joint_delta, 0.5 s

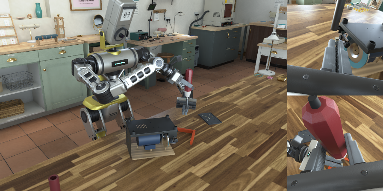R joints 79 12 -63 92 -116 61 16, 516 132 1092, 42 71 -57, 86 -51 0, 33. L joints 22 54 -40 103 -45 21 -82, 500 140 923, 57 -81 -12, -82 -57 1, 2. Torso joints 392. Base. Camera 1279 -859 1531, -69 62 -38, 67 75 0

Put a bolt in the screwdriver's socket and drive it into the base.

R489509495529484499520490 L499500500500500500500502
